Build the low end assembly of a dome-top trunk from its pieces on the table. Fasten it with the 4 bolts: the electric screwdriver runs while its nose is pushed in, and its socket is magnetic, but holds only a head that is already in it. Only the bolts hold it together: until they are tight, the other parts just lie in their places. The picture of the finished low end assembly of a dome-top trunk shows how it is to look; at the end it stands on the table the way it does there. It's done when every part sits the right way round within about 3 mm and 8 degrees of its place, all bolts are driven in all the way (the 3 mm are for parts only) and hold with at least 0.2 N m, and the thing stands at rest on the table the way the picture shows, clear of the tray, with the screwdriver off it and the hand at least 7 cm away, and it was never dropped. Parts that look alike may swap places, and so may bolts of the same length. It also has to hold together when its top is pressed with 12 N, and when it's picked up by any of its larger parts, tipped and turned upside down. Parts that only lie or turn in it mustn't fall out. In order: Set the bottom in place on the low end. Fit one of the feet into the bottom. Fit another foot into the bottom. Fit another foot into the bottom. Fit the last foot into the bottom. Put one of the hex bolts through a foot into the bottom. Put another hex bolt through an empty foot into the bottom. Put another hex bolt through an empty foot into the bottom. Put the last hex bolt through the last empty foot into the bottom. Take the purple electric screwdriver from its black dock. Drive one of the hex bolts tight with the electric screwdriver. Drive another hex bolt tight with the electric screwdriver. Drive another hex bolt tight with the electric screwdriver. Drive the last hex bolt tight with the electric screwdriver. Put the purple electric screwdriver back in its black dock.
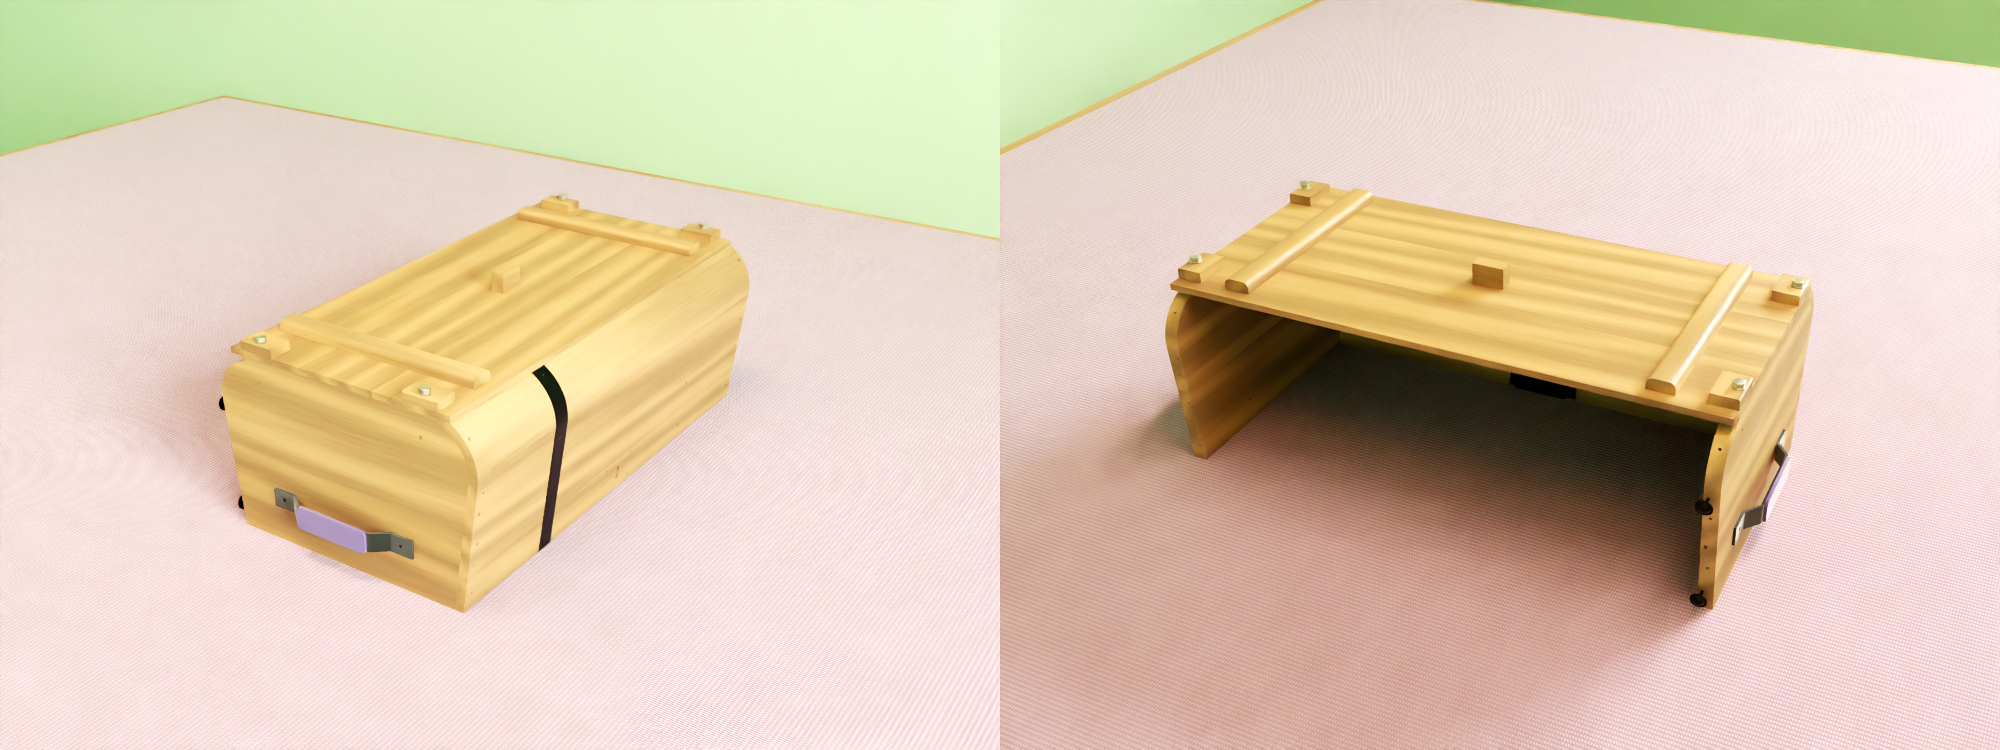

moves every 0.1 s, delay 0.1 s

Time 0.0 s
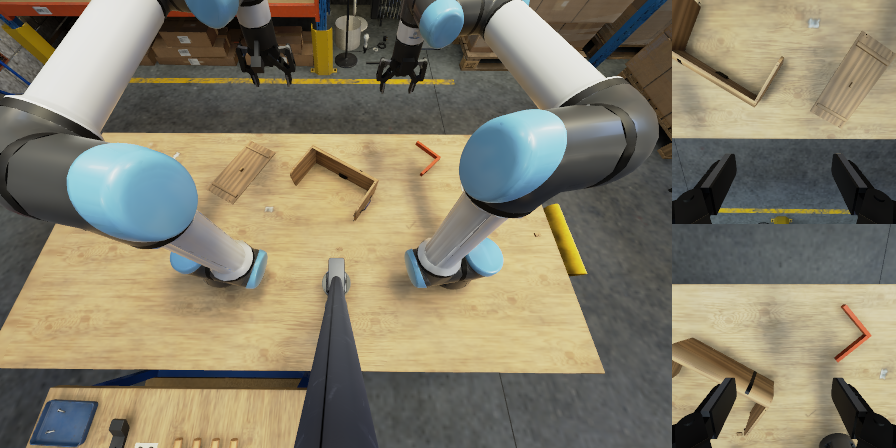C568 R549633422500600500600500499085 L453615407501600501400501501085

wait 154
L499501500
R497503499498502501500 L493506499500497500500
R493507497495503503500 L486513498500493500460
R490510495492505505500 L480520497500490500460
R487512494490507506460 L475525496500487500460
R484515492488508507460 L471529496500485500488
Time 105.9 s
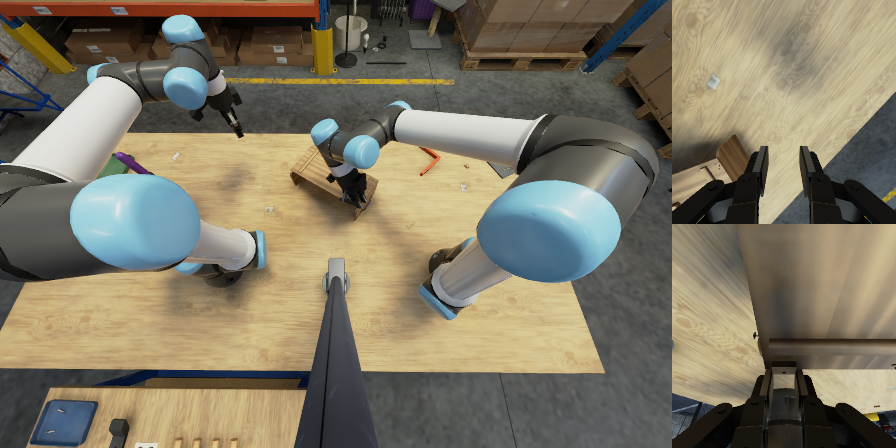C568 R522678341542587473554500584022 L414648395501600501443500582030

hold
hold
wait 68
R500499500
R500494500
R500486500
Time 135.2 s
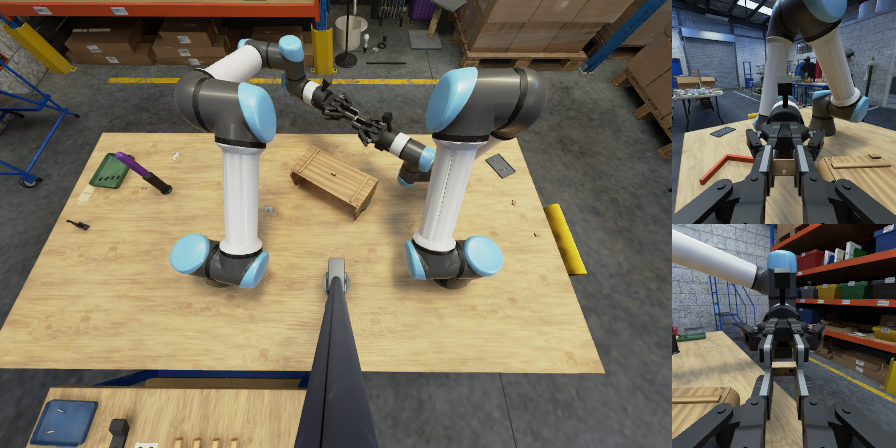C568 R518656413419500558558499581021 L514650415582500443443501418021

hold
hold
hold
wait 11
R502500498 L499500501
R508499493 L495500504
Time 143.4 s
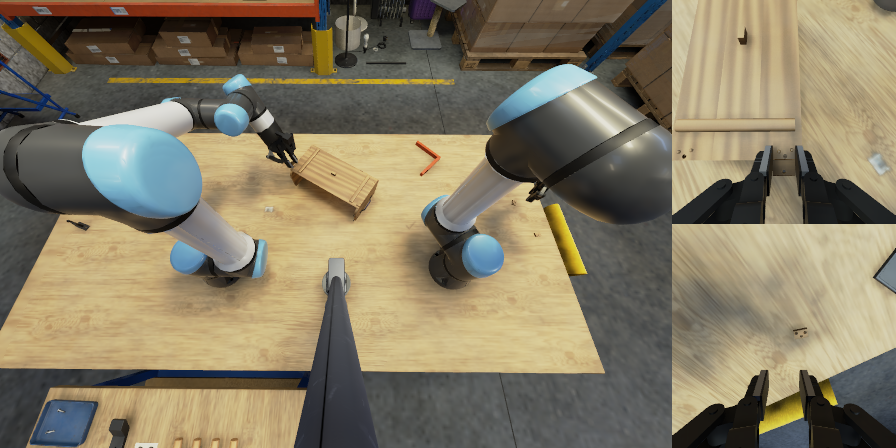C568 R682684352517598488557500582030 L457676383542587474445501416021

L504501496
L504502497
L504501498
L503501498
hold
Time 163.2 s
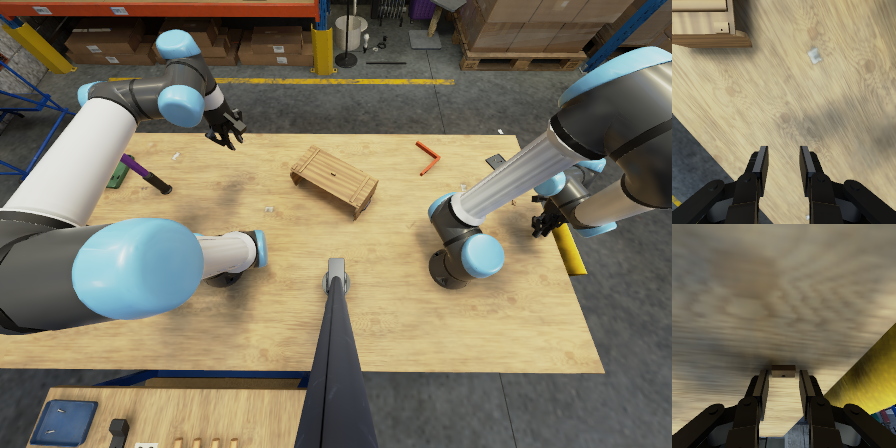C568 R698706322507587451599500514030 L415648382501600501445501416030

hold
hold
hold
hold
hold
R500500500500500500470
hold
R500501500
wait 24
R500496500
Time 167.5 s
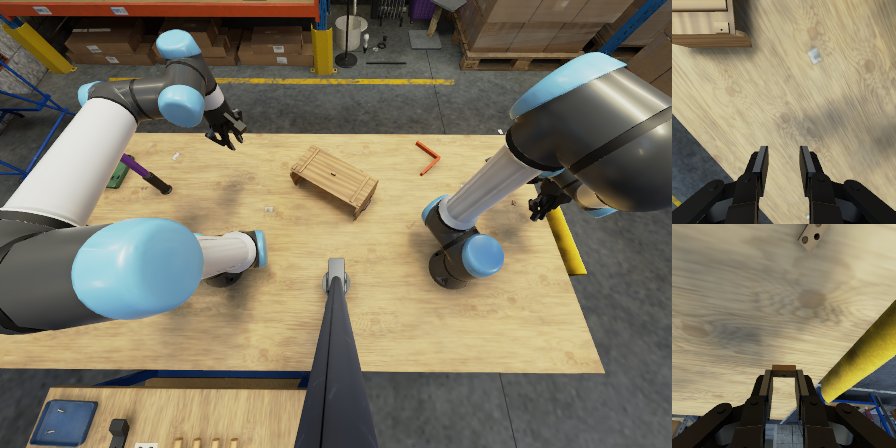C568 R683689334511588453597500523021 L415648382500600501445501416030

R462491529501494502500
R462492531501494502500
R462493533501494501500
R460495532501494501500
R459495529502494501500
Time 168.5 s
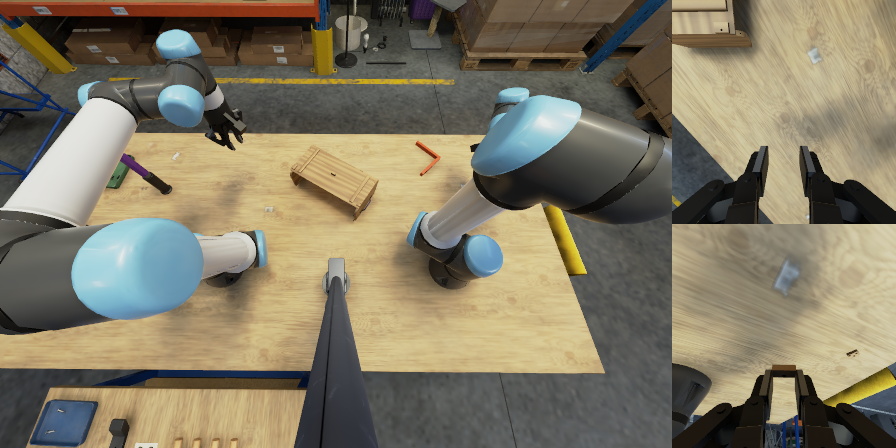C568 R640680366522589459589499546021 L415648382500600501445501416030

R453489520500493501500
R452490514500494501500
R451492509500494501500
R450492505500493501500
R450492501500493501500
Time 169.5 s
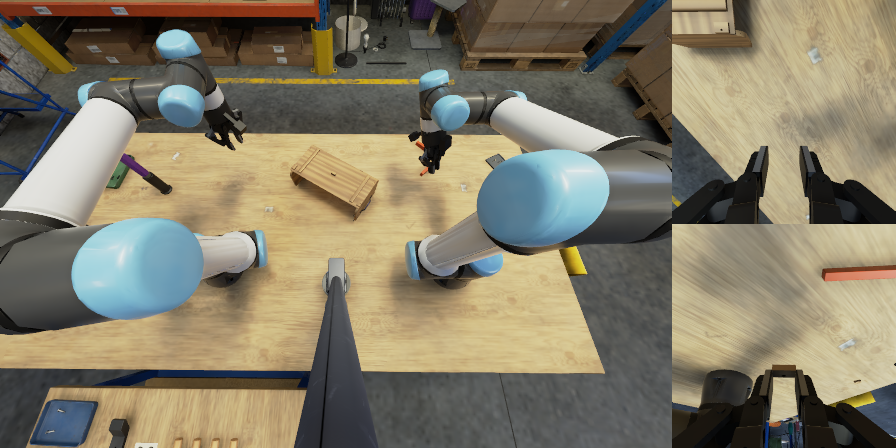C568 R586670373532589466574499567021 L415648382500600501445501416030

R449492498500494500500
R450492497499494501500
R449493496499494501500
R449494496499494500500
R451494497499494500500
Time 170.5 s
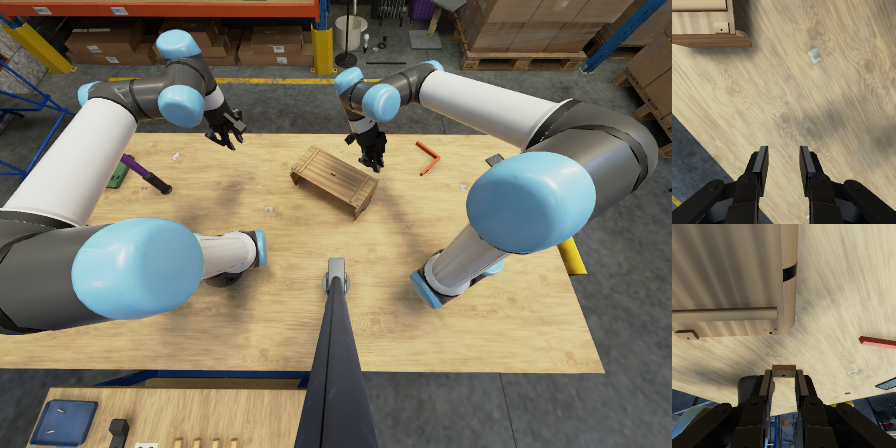C568 R535663369541587473556499583021 L415648382500600501445501416030

R486514498
R494517499500499501500
R498518500
R500516501
R501514501
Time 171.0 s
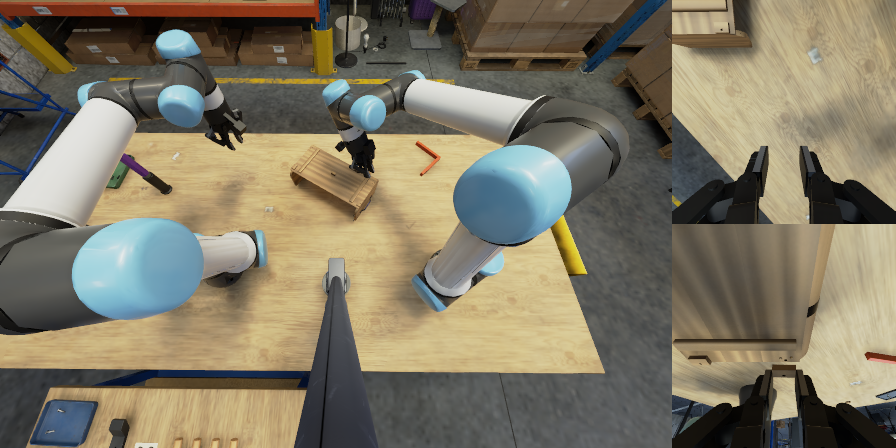C568 R529671368541587473554500584021 L415648382501600501445501416030

R501511501
hold
hold
hold
hold
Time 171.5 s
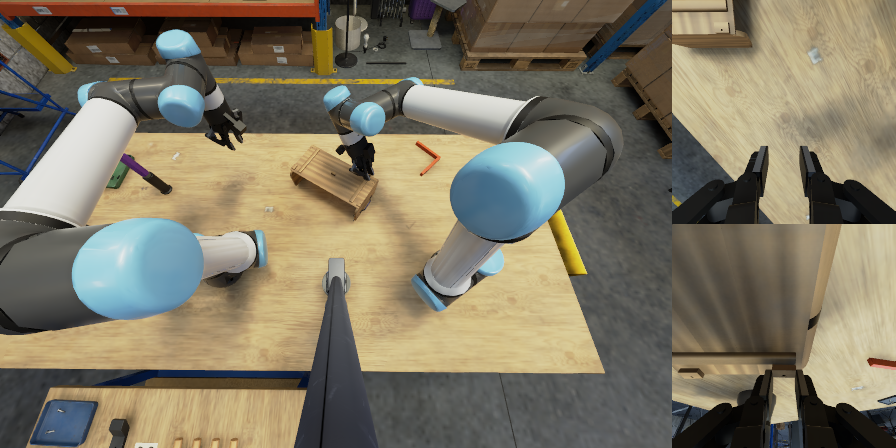C568 R529675368541587473554500584021 L415648382501600501445501416030

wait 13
R501500499
R503501498
R504502498
R504502497
R505502497
R505502497
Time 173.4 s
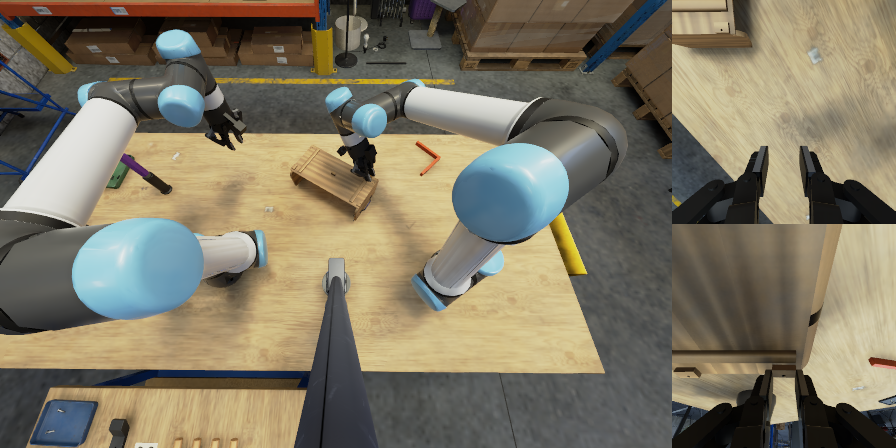C568 R531675367541587473554500584021 L415648382501600501445501416030

R504501497
R504501497
R505501497
R505502497
R504502497
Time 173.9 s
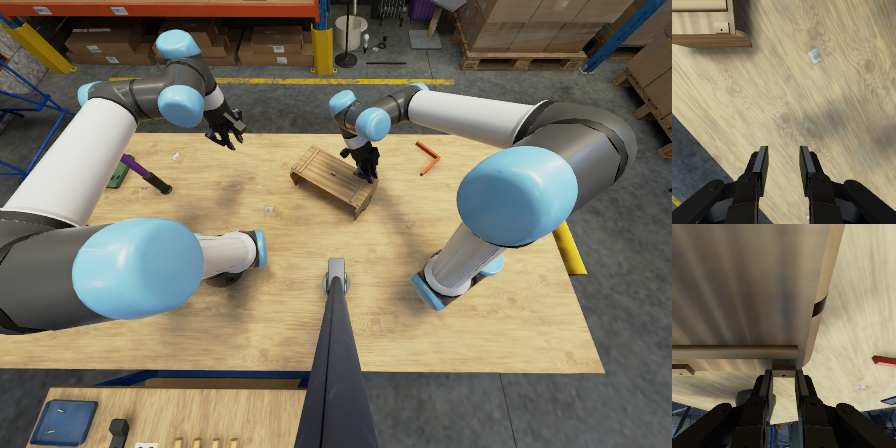C568 R534676366541587473554500584021 L415648382501600501445501416030

R504502497
R504501498
R502500499
hold
hold
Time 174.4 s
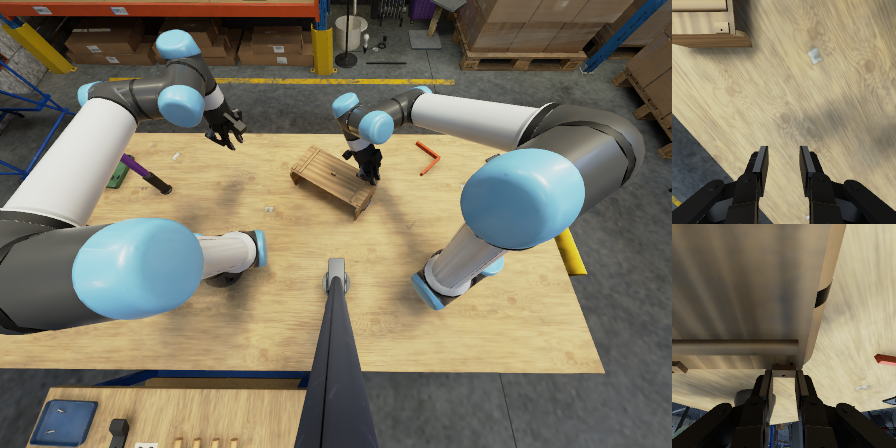C568 R535677365541587473554500584021 L415648382501600501445501416030

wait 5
R500501500
R500502500
R500502500
R500502500
hold
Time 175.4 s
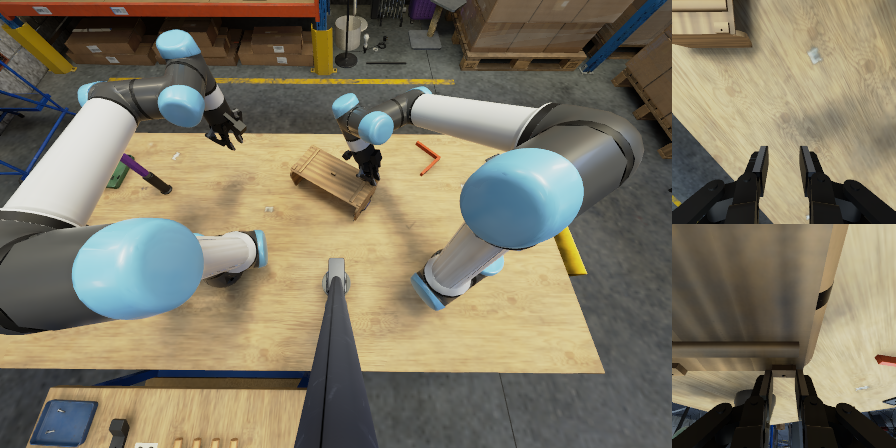C568 R535678365541587473554500584021 L415648382501600501445501416030

R500502500
hold
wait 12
R500501500500500500515
R501500500500500500509
R501499500
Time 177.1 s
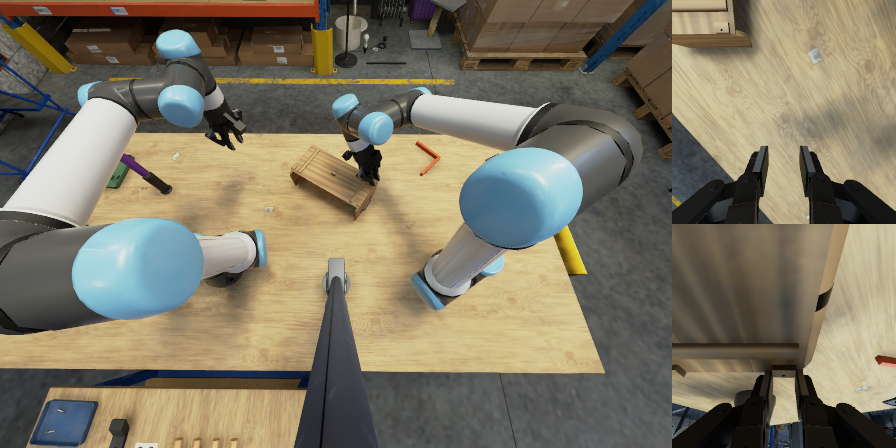C568 R535678365541587473554500584021 L415648382501600501445501416030

hold
hold
hold
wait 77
R500494500
R500487500
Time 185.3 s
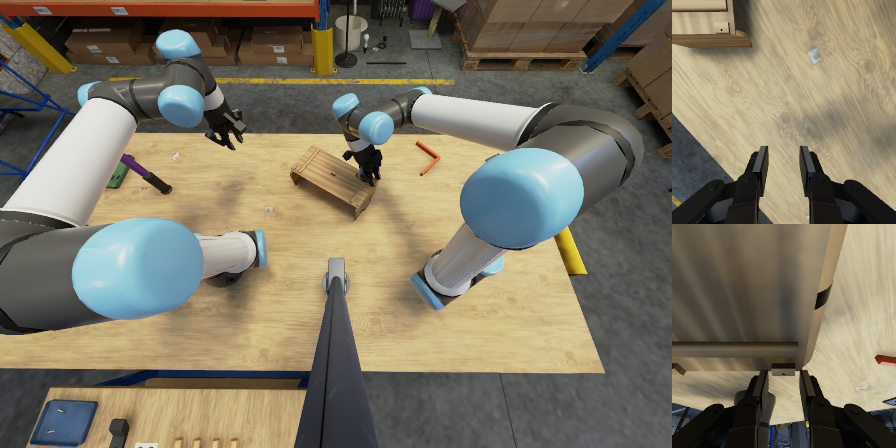C568 R536678365541587473554500584030 L415648382501600501445501416030

R502482500
R504481500
R513486502
R524493505500499500500
R533499506
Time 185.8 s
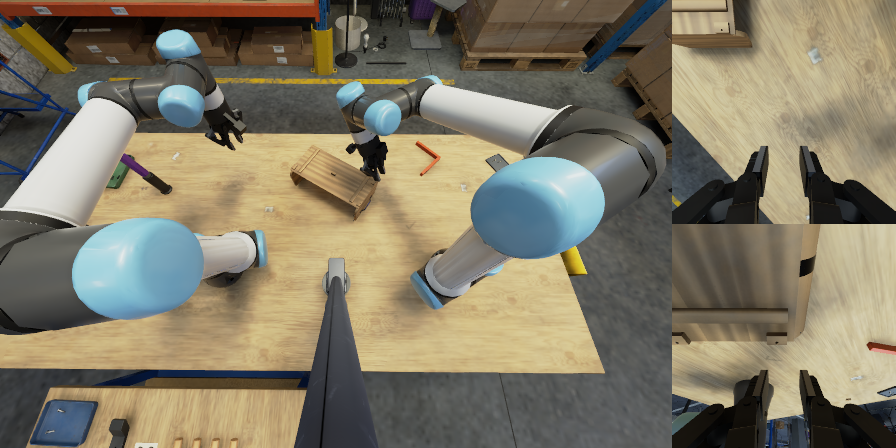C568 R540669365541587474554500584030 L415648382501600501445501416030

R538501506500498499500
R541503508500498499500
R543505509500498500500
R546507511500498500500
R548508512500498499500
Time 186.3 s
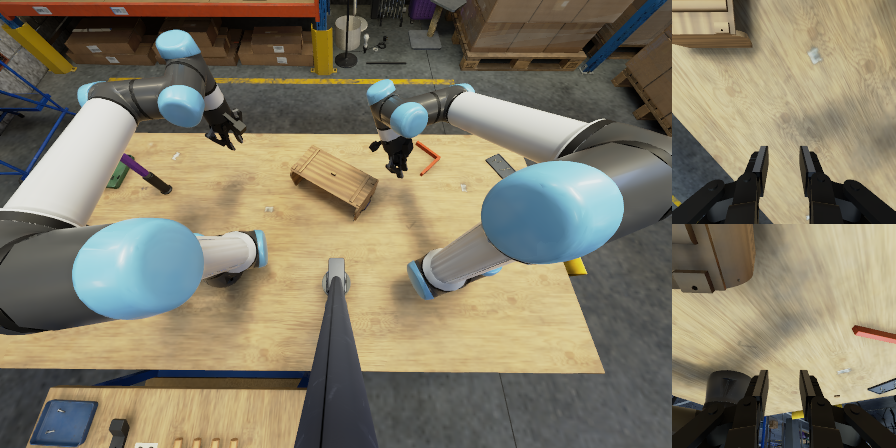C568 R562671370541587474552501586030 L415648382501600501445501416030

R549507512500498499500
R548506512501497499500
R548506510
R547506508501497499500
R548507505
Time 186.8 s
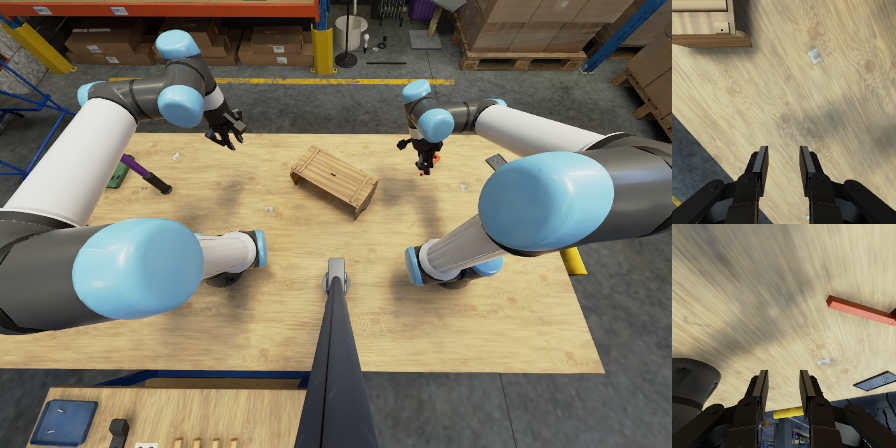C568 R588675376542587476549501587030 L415648382501600501445501416030

R551508502501498499500
R551508499501497499500
R549507498500497499500
R548507496500497499500
R548507493
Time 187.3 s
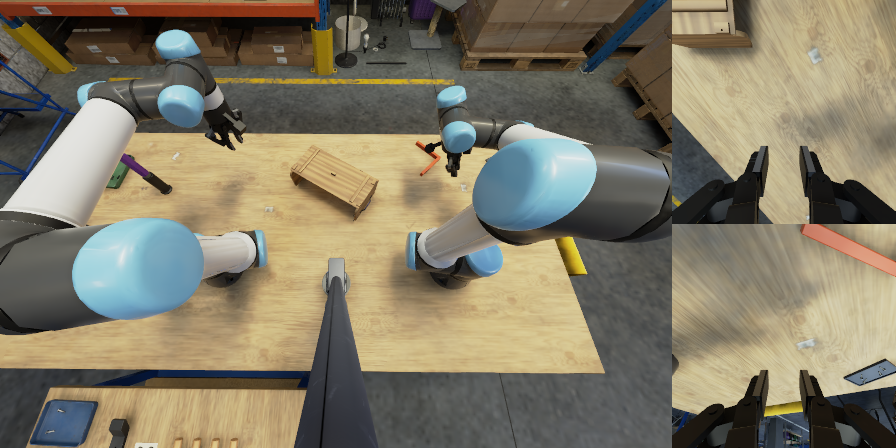C568 R615679376543587477545501589030 L415648382501600501445501416030

R547506490501498499500
R545503488501497499500
R546504485
R547506483500498499500
R549509483500497499500
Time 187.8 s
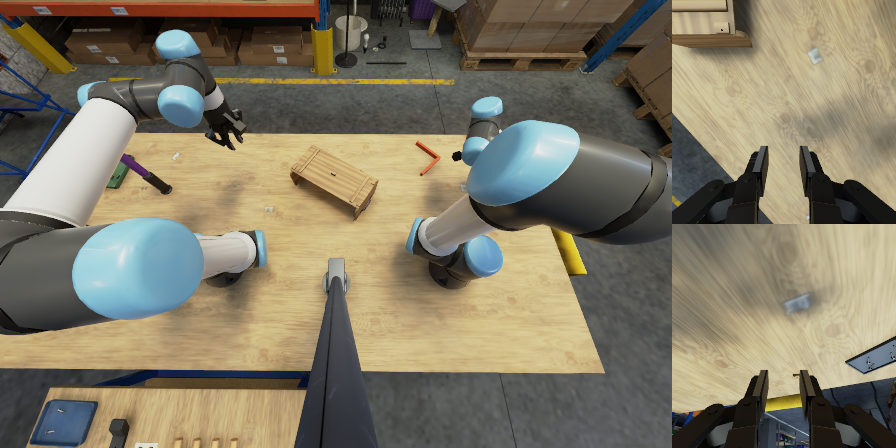C568 R641682369544588479542500591030 L415648382501600501445501416030

R549510484
R547510485500498498500
R546510485500498498500
R545512487500498498500
R543515489500498499500
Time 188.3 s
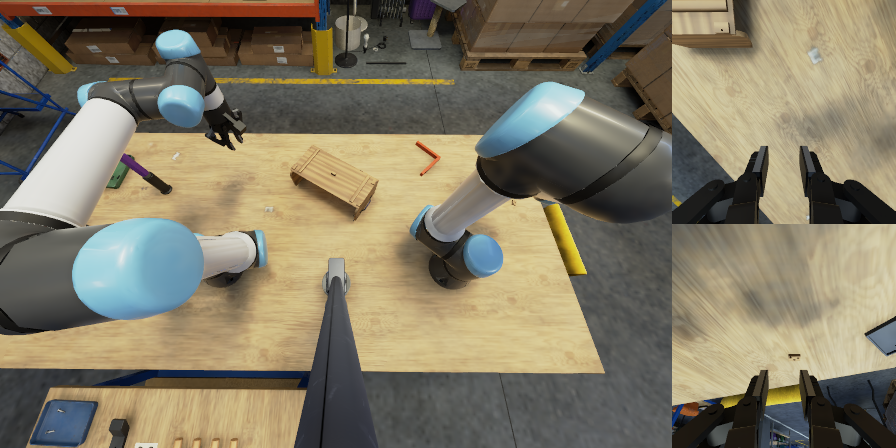C568 R667687361545587481538500592030 L415648382501600501445501416030

R536518493
R527522497
R518520500
R512515500
R507508500
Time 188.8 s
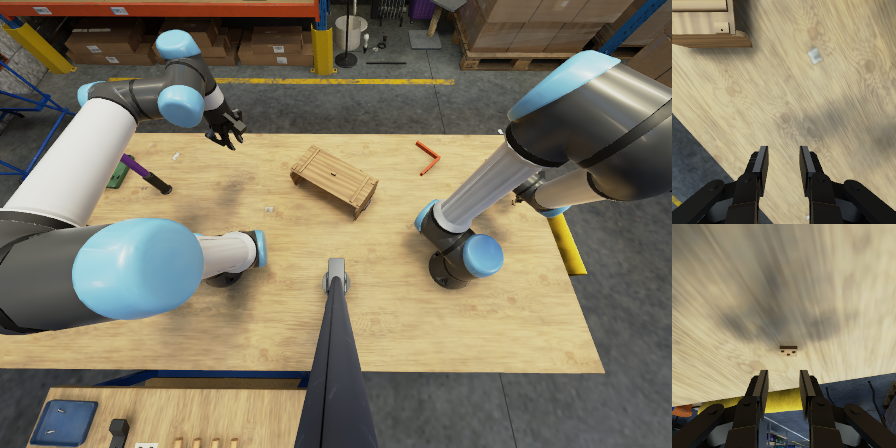C568 R682697358545587481537501593030 L415648382501600501445501416030

hold
hold
hold
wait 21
R501502500
R502503500
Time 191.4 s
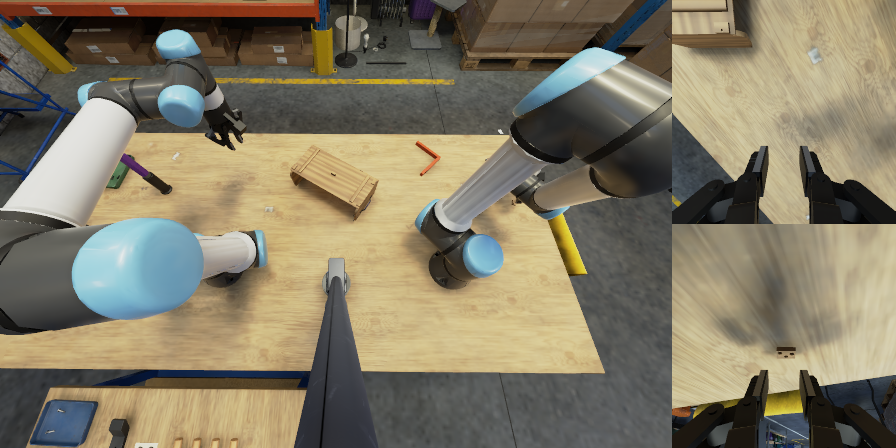C568 R683698358546587482537500593030 L415648382501600501445501416030

R503504499
R503505499
R503505499
R503504499
R503504499
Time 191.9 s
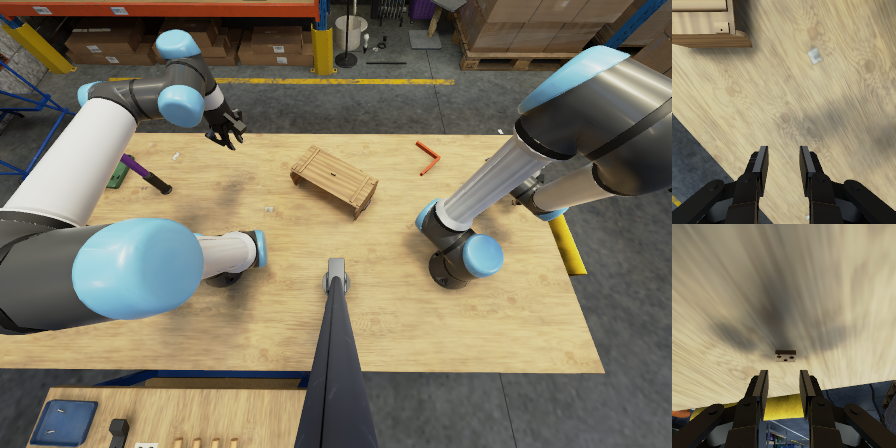C568 R685701357546587482537500593030 L415648382501600501445501416030

R503505499
R503505500
R503504500
R503504499
R502504499500501500500
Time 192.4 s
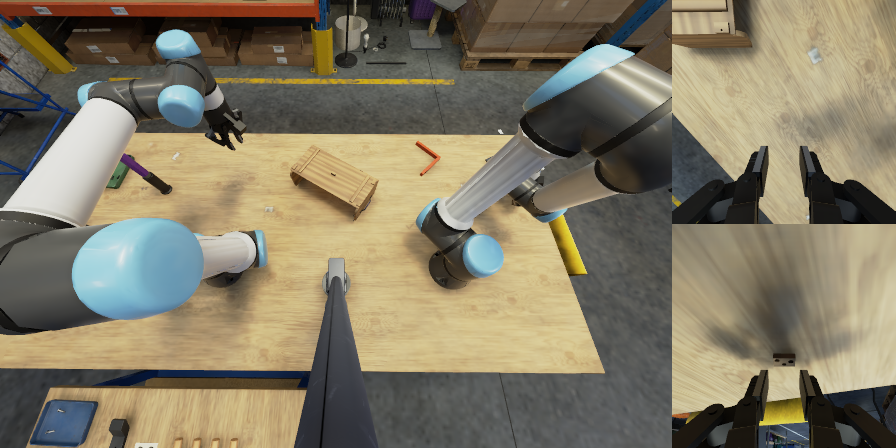C568 R686703357546587482537500593030 L415648382501600501445501416030

R501504500
R501503500
R501503500
R501503500
R500503500
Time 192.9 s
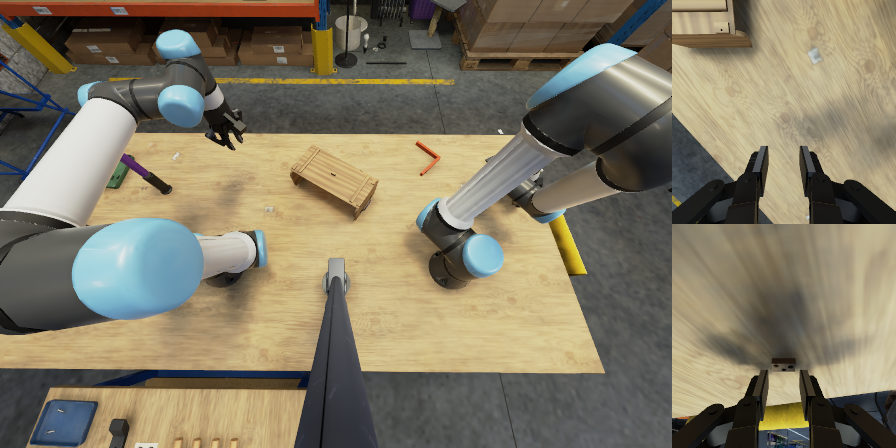C568 R687705357545587481538500593030 L415648382501600501445501416030

R500502500
R500502500
R500502500
R500500500
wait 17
R500500500500500500470
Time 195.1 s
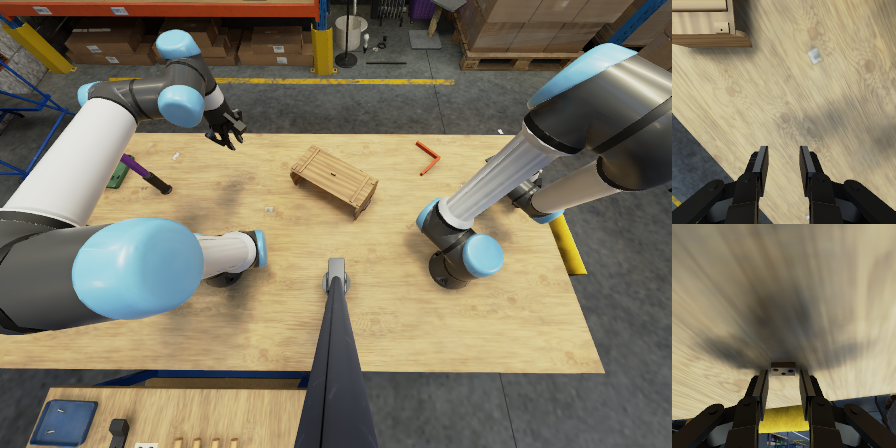C568 R687706357545587481538500593030 L415648382501600501445501416030

R500501500
hold
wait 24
R500496500 L504500502499500498500
R501488500 L509500504497500496500
R501479500 L517501508495500493500
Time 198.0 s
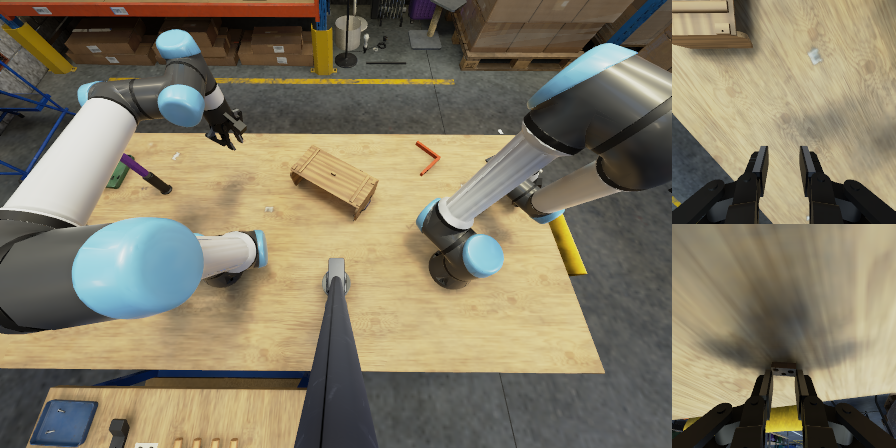C568 R687705357546587481538500593021 L415648382502600500445501416030

R499474500 L524502510493500490500
R490473502502500503500 L529502514491501487500
R479476506504501506500 L534503517490501485500
R471481510506501509500 L536503519489500484500
R466486512507501512500 L537502520489500484500
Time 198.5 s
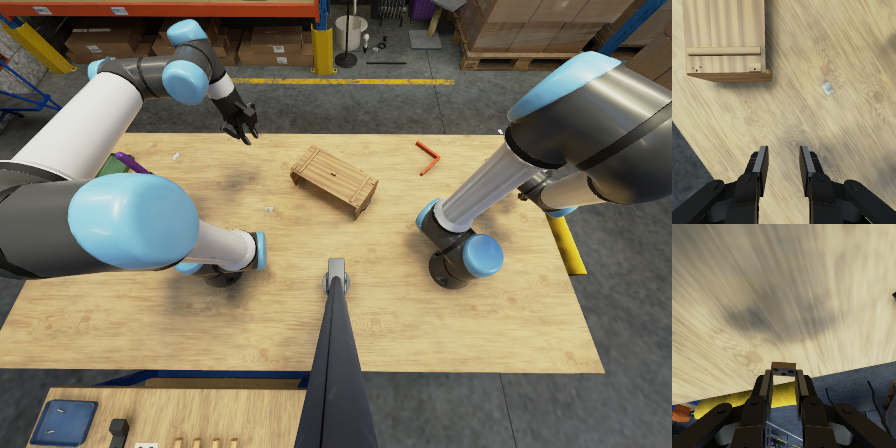C568 R683693358543589484538498592021 L429649388520597486445500417030

R461489514508501514500 L537501519489501483500
R457490515509501514500 L537501518489501483500
R453491515509501515500 L536502518489500483500
R449491517510501516500 L535502519489500483500
R448491517510501516500 L535501519489500483500
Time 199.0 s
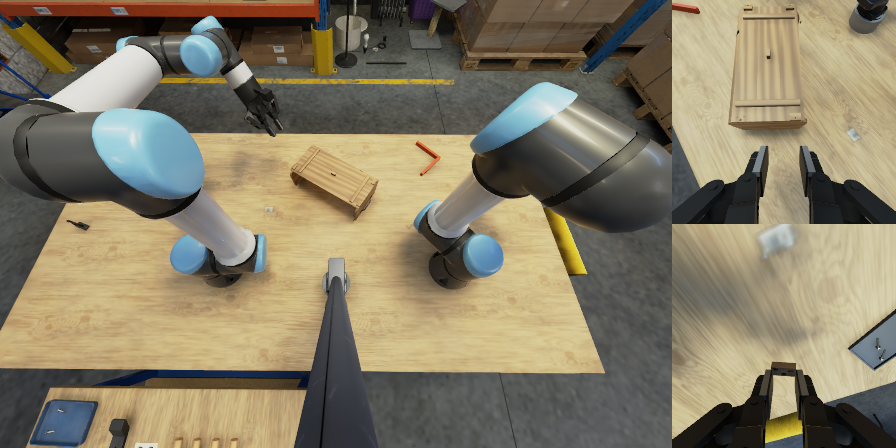C568 R661686365521598497541494591021 L449650398546583467443499418030

R451492516510501516500 L535500517489500483500
R452491515510501517500 L536501517489500483500
R453490514509501517500 L537501518489500483500
R452489515509501516500 L537500518489500483500
R452490517510501516500 L535498518489499483500
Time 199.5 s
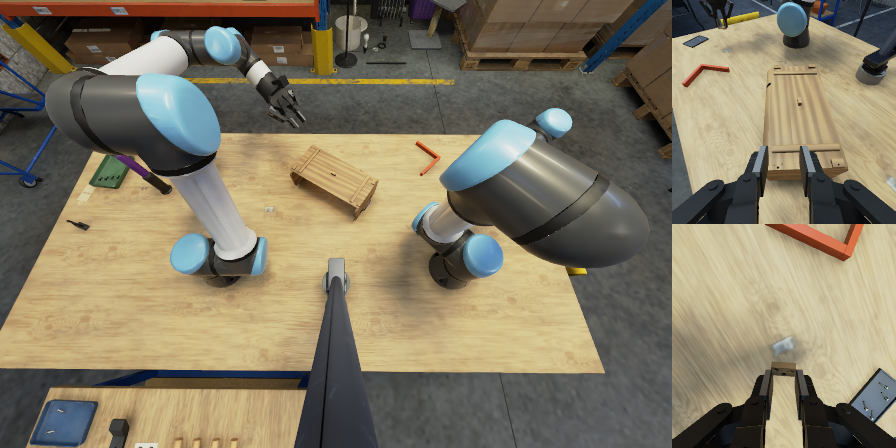C568 R635681374494599514545490589021 L468650408566558453442499418030

R452491518510501517500 L535498519489499483500
R451491518509500517500 L534500520489500483500
R451490517509500516500 L533502518489500483500
R451490517509501516500 L532501516489500484500
R452490518509501517500 L530501513490500486500
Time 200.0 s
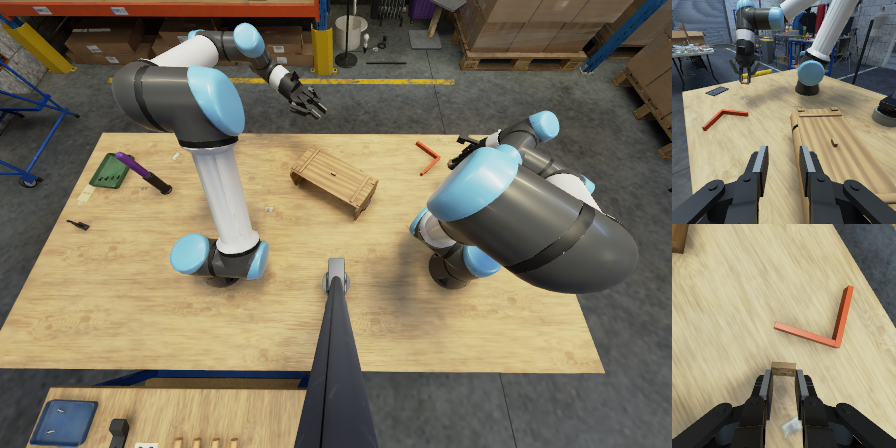C568 R608676383468590530549488586021 L487650418579526444442500418030

R453491518509501517500 L529502510492500488500
R452491516510500517500 L527501507493499489500
R452491515510500517500 L524501503494499491500
R453490515509501517500 L519500499
R453490516509501517500 L516499494498500497500
